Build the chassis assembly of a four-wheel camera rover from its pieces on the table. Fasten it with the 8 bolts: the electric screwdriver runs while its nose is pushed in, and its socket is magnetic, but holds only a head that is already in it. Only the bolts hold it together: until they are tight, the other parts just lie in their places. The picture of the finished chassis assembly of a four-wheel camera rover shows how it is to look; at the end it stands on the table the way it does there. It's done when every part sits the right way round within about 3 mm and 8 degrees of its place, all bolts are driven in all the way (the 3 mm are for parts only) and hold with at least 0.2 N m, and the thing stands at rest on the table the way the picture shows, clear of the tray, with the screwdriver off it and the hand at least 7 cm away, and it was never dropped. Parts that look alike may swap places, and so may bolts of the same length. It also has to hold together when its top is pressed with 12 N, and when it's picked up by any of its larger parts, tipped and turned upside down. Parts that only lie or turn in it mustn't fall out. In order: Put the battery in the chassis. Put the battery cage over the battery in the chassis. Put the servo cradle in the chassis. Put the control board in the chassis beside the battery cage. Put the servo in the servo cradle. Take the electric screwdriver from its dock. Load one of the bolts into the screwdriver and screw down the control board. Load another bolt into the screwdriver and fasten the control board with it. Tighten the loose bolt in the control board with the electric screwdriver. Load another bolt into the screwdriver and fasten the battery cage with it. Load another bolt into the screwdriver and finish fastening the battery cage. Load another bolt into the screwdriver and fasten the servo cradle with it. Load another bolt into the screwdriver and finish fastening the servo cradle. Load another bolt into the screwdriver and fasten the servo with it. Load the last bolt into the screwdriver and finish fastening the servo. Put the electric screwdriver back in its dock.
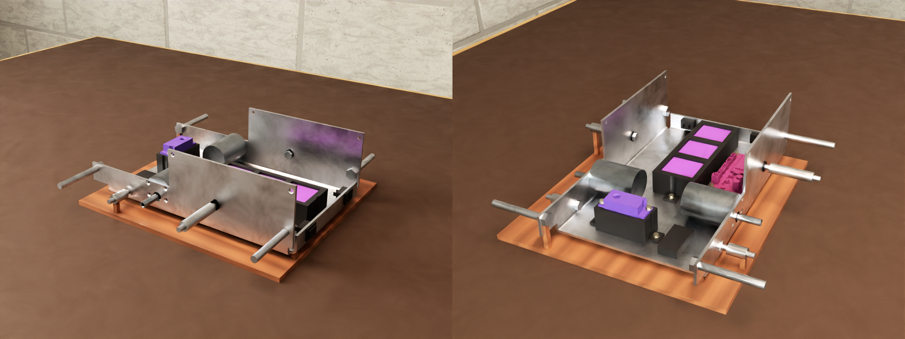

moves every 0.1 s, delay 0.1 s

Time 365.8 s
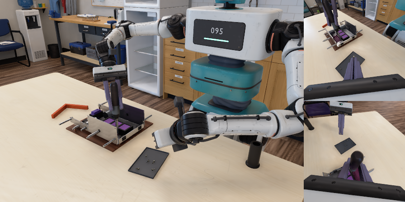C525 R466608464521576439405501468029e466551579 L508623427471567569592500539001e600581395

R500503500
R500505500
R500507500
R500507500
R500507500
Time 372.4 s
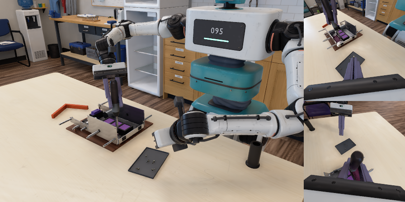C525 R466605464521576439405501468029e466550579 L508623427471567569592500539001e600581395

hold
hold
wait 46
R500497500 L500500501500499500500
R500492500 L500499501499496501500
R501485500 L499497502499493502500
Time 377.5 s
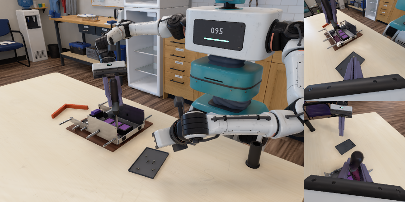C525 R466604464522576439405501468029e466550579 L508623427470567568592500540001e602581394

R501475500 L499494504499490503500
R503467499 L499491505499488504500
R508463495498499499500 L499489505499489504500
R515466488496499498500 L499489505499492503500
R522474481494498497500e494501490 L499490504500496502500
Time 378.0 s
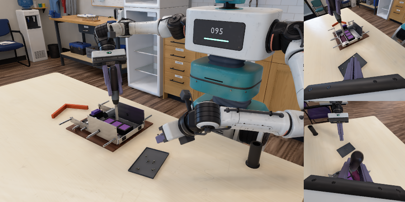C525 R470587462523575437406501467029e465549578 L507619430453566558581507558001e612583393

R528482475492498497500 L499491502500499501500
R534488471490498496500 L499493501500500500500
R538492470489497496500 L499496501
R540494470489497496500
R539494471490497496500
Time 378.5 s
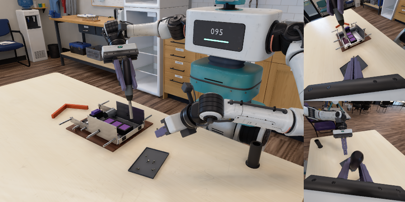C525 R488580446530561427407501462029e461554570 L507616431452566558581507559001e612583393

R536495475491498496500
R530495480493498497500
R521496487495499498500
R513498493497499499500
R506499497
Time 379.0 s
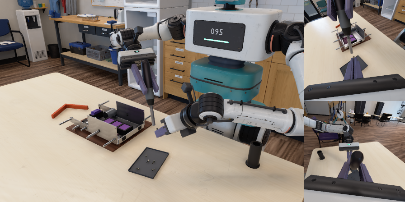C525 R502578437535551421408501460029e460560561 L507616431452566558581507559001e612583393

R502499499499500500500 L500499500
hold
L500500500
hold
hold
hold
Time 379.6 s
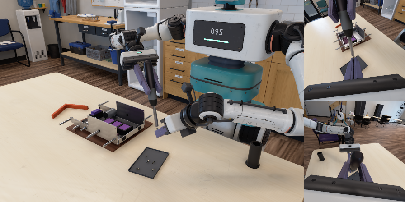C525 R503578437535550421409501460029e460561561 L507616431452566558581507559001e612583393

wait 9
L500499500
L500498500
L500497499
L500497499
L500496498
L501496499
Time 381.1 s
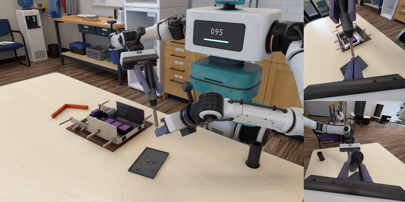C525 R503578437535550421409501460029e460561561 L506615430452566558581507559001e612582392

L501497500
L500497501
L500497501
L499497501
hold
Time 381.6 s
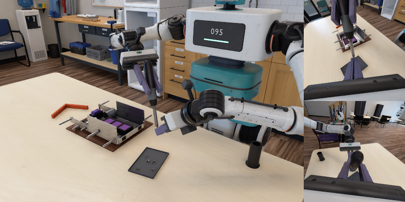C525 R503578437535550421409501460029e460560561 L507613430452566558581507559001e612582392

hold
R500501500
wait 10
L500499501
hold
L500498501
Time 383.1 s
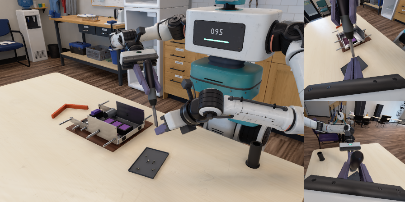C525 R503578437535550421409501460029e460560561 L506613430452566558581507559001e612582392

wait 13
L499499501
hold
hold
L499498501
hold
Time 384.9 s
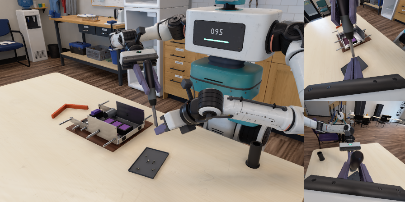C525 R503578437535550421409501460029e460560561 L506613431452566558581507559001e611582392

hold
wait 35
L500499500500500500514
L500500500500500500508
hold
hold
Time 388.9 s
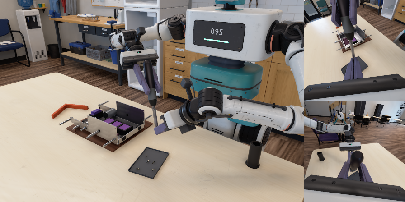C525 R503578437535550421409501460029e460561561 L506613431452566558581507558013e611582392

hold
L501501499
L503501497
R497499502 L504503494498501501500
R492500505501500500500 L504505492495503502500
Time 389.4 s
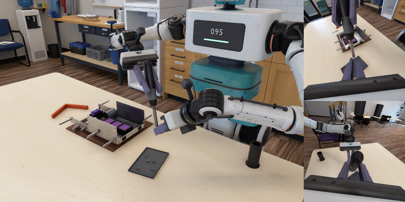C525 R502578437535550421409501460029e460560562 L507614429452567557581509557009e612582392

R483501511502501501500 L501506493490506503500
R474502517504501502500 L498508495485510504500
R467502523505501502500 L496510498482513505500
R462501528505501502500 L494511499480515505500
R461501532506502502500 L493511501478517504500
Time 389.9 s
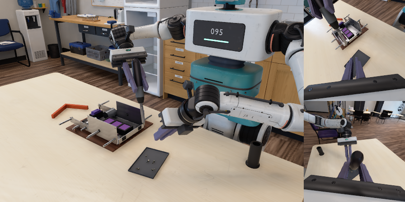C525 R485580449532557425408501461029e463554573 L505619427458579544590531531009e608579391

R463502535506502502500 L492510501478518504500
R466502538506502503500 L492510501479518503500e479488499
R468501541507502503500 L493511500479518502500
R467501541507502503500 L493510500480519501500
R466501538507502502500 L493510500481520500500
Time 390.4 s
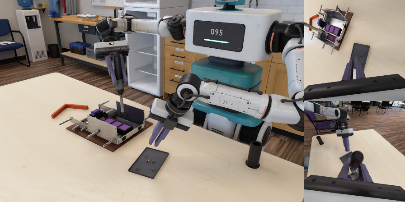C525 R467581470527567431406501465029e471542587 L501624426466591524591538484009e596573392

R466501536507502502500 L493511500481520499500
R466502534506501503500 L492510501481520498500
R469504530506501503500 L493509501482521497500
R473506525505502502500 L493509501483521495500
R480511518504501501500 L493510500483521495500
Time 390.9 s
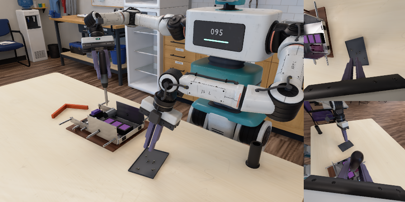C525 R450583486522575438405501467029e475536592 L496630426478597503577519439009e582568396

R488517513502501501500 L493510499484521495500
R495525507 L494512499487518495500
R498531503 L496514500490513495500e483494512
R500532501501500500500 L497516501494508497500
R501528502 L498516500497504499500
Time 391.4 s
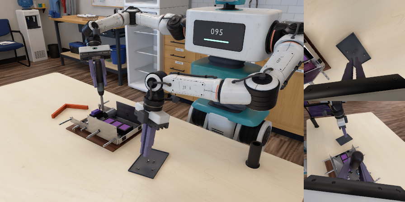C525 R448598489522576439405501468029e476536592 L493637426485598489559500419009e572565403

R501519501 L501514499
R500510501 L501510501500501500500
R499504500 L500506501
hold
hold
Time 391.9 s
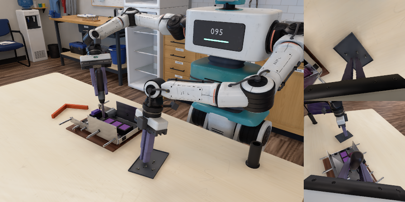C525 R448603489522576439405501468029e475537592 L493641426485598489558500419009e572567404

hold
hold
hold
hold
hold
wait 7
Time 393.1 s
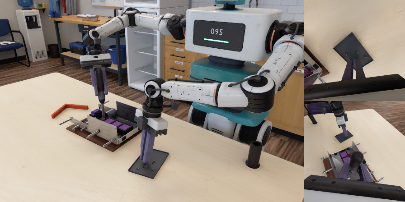C525 R448603489522576439405501468029e475537592 L493641426485598489558500419009e572567404

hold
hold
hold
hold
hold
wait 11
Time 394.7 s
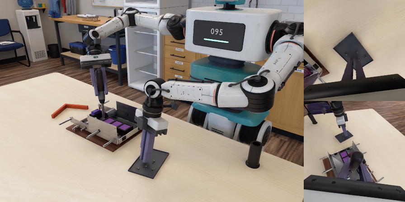C525 R448603489522576439405501468029e475537592 L493641426485598489558500419009e572567404

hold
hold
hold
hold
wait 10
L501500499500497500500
